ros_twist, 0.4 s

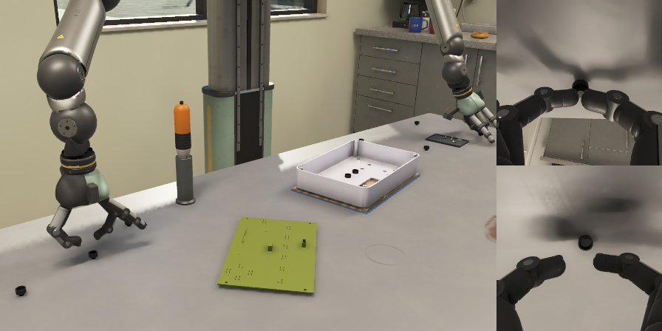R 323 -693 39, 0 0 -100, -4 100 0, 24, tips 0 -22 129, 23 99 133, 0 20 130, -23 102 129. L 369 652 17, 31 40 -86, -88 47 -10, 2, tips 0 11 129, 23 -92 137, 0 -8 130, -23 -89 140. Base. Camera 1172 -986 514, -73 58 -35, 62 78 1

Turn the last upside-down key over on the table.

right_twist: {linear: {x: 0.000, y: 0.000, z: 0.000}, angular: {x: 0.00, y: 0.00, z: 0.00}}
right_gripper: {position: 0.024}
right_thumb: {thumb_x: 0.000, thumb_y: 0.000, thumb_z: 0.000}
right_index: {index_x: 0.000, index_y: 0.000, index_z: 0.000}
right_middle: {middle_x: 0.000, middle_y: 0.000, middle_z: 0.000}
right_ring: {ring_x: 0.000, ring_y: 0.000, ring_z: 0.000}
left_twist: {linear: {x: -0.008, y: -0.013, z: -0.006}, angular: {x: 0.23, y: -0.18, z: 0.04}}
left_gripper: {position: 0.000}
left_thumb: {thumb_x: 0.000, thumb_y: 0.000, thumb_z: 0.000}
left_index: {index_x: 0.000, index_y: 0.012, index_z: 0.008}
left_middle: {middle_x: 0.000, middle_y: 0.000, middle_z: 0.000}
left_ring: {ring_x: 0.000, ring_y: 0.004, ring_z: 0.002}
cmd_vel: {linear: {x: 0.000, y: 0.000}, angular: {z: 0.000}}
